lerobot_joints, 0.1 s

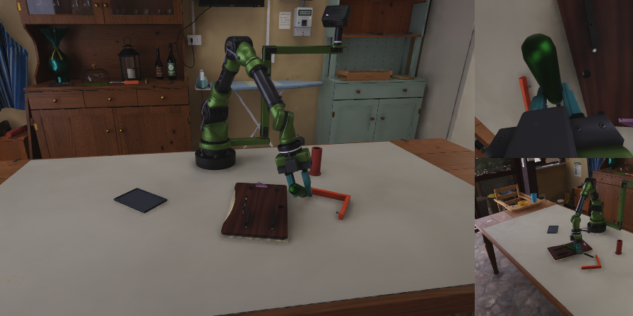R joints -23 32 -1 100 10 40 22, 443 221 70, 17 26 -95, -40 -86 -31, 33. Camera 1257 -93 507, -92 14 -36, 15 99 0
{"j1.pos": -22.6, "j2.pos": 32.1, "j3.pos": -1.0, "j4.pos": 99.8, "j5.pos": 9.6, "j6.pos": 40.3, "j7.pos": 22.0, "grip.pos": 35}

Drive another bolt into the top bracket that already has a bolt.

{"j1.pos": -20.6, "j2.pos": 31.9, "j3.pos": 0.9, "j4.pos": 100.9, "j5.pos": 11.8, "j6.pos": 38.5, "j7.pos": 19.5, "grip.pos": 0}
